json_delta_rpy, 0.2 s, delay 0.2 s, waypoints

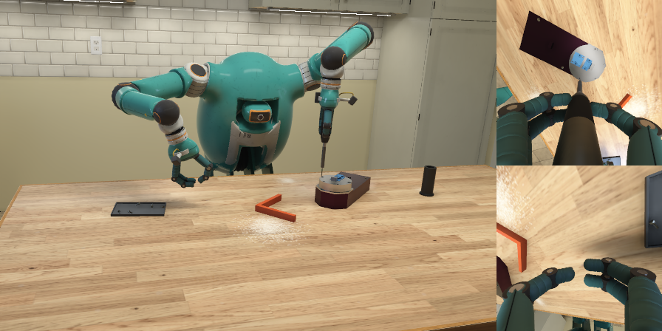R 557 -297 69, -4 38 -92, -38 -86 -34, 11, tips 0 -15 130, 12 14 131, -12 13 131. L 570 94 207, -2 -2 -100, 92 -38 -1, 21, tips 0 21 130, 12 -18 131, -12 -16 131. Base. Camera 1915 -524 527, -92 26 -28, 26 97 4

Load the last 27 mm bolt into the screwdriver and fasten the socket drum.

{"right": {"position": {"x": -4.1, "y": -92.1, "z": -20.0}, "rotation": {"roll": -17.6, "pitch": 4.2, "yaw": -27.3}, "grip": 0.08, "thumb": {"thumb_x": 0.0, "thumb_y": 0.5, "thumb_z": 0.7}, "index": {"index_x": 0.0, "index_y": -0.5, "index_z": 0.4}, "middle": {"middle_x": 0.0, "middle_y": 0.2, "middle_z": 0.1}}, "left": {"position": {"x": 0.0, "y": 0.0, "z": -2.0}, "grip": 0.05, "thumb": {"thumb_x": 0.0, "thumb_y": -13.3, "thumb_z": -6.4}, "index": {"index_x": 0.0, "index_y": 13.4, "index_z": -7.0}, "middle": {"middle_x": 0.0, "middle_y": 12.2, "middle_z": -6.1}}, "base": {"forward": 0.0, "left": -0.5, "turn_left": 0.0}}
